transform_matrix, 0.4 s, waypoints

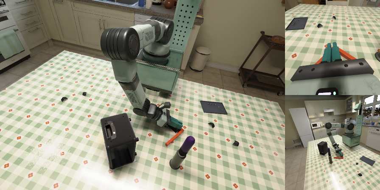R 299 195 44, -9 92 -37, 97 17 18, 6. Camera 764 76 651, -70 -14 -70, -28 95 9
matrix: -0.234 0.968 -0.090 0.299 0.346 0.169 0.923 0.195 0.909 0.184 -0.375 0.044; gripper: 0.006

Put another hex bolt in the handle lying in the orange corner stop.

matrix: -0.239 0.967 -0.087 0.299 0.344 0.168 0.924 0.194 0.908 0.190 -0.373 0.043; gripper: 0.021
